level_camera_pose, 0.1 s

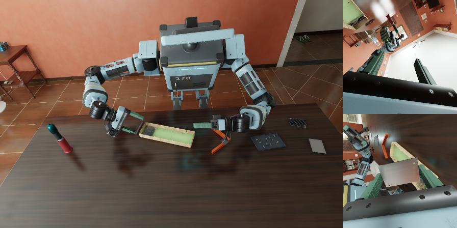R -237 737 697, 83 55 -3, -54 80 -26, 85. L 64 686 622, -100 0 1, -1 -71 -71, 72. Base. Camera 887, -6 69 72, 100 8 0
R441684424583555497446580474085 L516671406400500501499429429072 B500500500

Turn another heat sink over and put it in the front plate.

R453682420589545497457583464072 L515672405400500501499429429072
